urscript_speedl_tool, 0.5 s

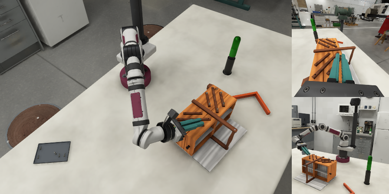R 155 726 455, 83 35 43, 46 1 -89, 6. Camera 921, -5 78 63, 100 6 0

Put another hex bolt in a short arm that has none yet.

speedl(in_tool([-0.012, -0.004, 0.019, 0.01, 0.03, -0.02]), a=5)
rq_move(244)
